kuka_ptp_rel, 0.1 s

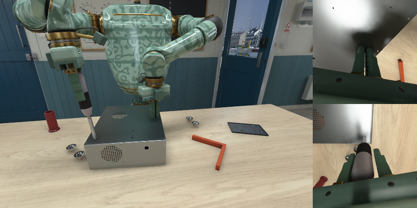R joints 92 30 -90 71 -120 102 90, 570 -183 251, -2 9 -100, 98 18 0, 36. L joints 89 12 -111 84 108 -79 116, 461 32 120, 0 0 -100, -32 95 0, 5. Torso joints 369. Base. Camera 981 -32 364, -93 13 -35, 14 99 -1

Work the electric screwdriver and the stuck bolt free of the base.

L: GRIP(3.2)
